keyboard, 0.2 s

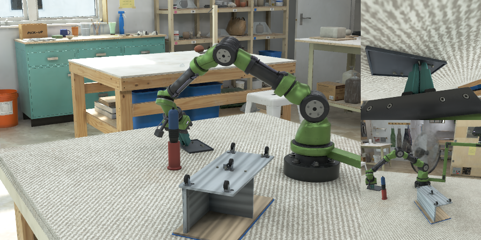R 11 519 1852, 31 83 46, -83 0 56, 6. Camera 540, 0 23 97, 100 2 0

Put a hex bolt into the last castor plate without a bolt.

> r2 x6
